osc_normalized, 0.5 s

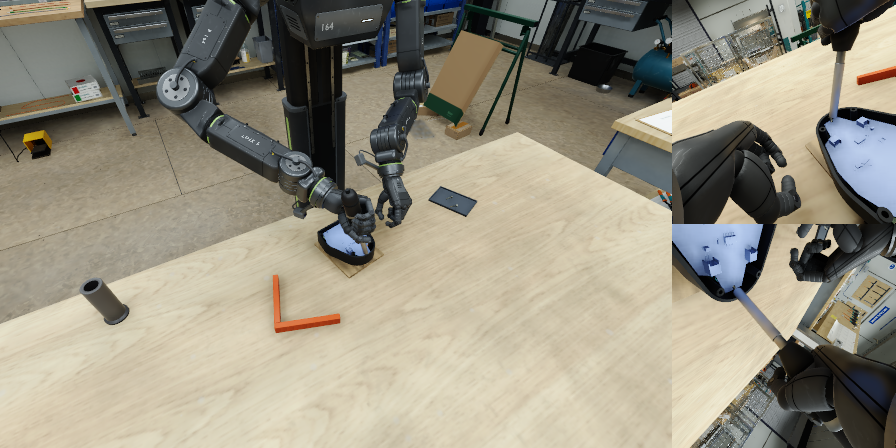R 598 -241 152, 95 -18 -26, 15 98 -14, 0, tips 31 55 86, 16 29 61, 5 28 62, -7 25 60, -19 27 58. L 485 -108 44, 3 -34 -94, -100 -8 0, 5, tips 14 -27 91, 15 -51 92, 6 -37 62, -9 -34 56, -18 -33 50. Base. Camera 947 -495 617, -63 34 -70, 49 87 -1

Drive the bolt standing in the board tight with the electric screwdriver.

[-0.016, -0.064, -0.015, -0.017, 0.089, -0.339, 1.00, 0.000, 0.000, 0.000, 0.000, 0.000, 0.000, 0.000, 0.000, 0.000, 0.000, 0.000, 0.000, 0.000, 0.000, 0.000, 0.000, 0.000, 0.000, 0.000, 0.000, 0.000, 0.88, 0.000, 0.000, 0.000, 0.000, 0.000, 0.000, 0.000, 0.000, 0.000, 0.000, 0.000, 0.000, 0.000, 0.000, 0.000, 0.000, 0.000, 0.000]
